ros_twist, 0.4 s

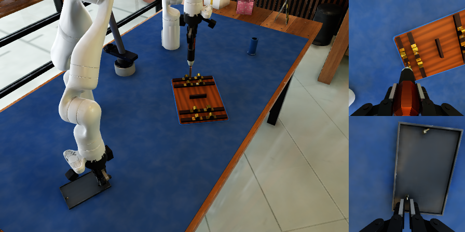R 369 -554 794, 0 0 -100, -96 26 0, 7. L 315 112 965, 0 1 -100, 34 -94 -1, 30. Camera 875 -877 1617, -40 60 -70, 83 55 0

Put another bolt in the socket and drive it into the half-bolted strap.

right_twist: {linear: {x: 0.000, y: 0.001, z: -0.015}, angular: {x: 0.00, y: 0.00, z: 0.00}}
right_gripper: {position: 0.009}
left_twist: {linear: {x: 0.000, y: 0.001, z: -0.002}, angular: {x: 0.00, y: 0.00, z: 0.00}}
left_gripper: {position: 0.000}
